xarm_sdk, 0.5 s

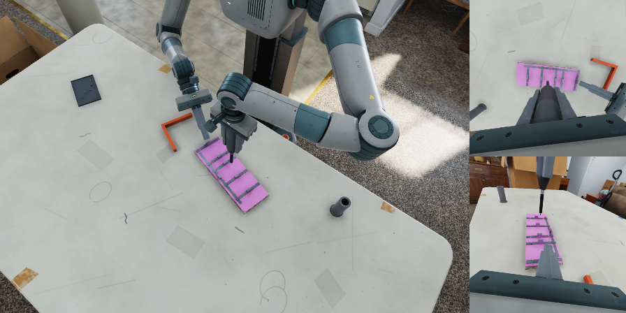R 450 74 74, 44 75 -50, 86 -50 1, 0. L 489 222 219, -1 -1 -100, 0 -100 1, 37. Base. Camera 890 502 1056, -39 -26 -88, -60 80 3
right.set_servo_cartesian([450.2, 73.8, 73.8, 179.0, -60.2, 60.7])
right.set_gripper_position(0)
left.set_servo_cartesian([488.6, 221.7, 218.6, 179.6, 0.6, -0.3])
left.set_gripper_position(246)
base.move(0.0, 0.0, 0.0)

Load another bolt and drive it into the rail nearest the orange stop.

right.set_servo_cartesian([450.1, 73.8, 73.9, 179.0, -60.3, 60.8])
left.set_servo_cartesian([487.3, 332.6, 240.3, 179.9, 0.6, -0.2])
left.set_gripper_position(3)
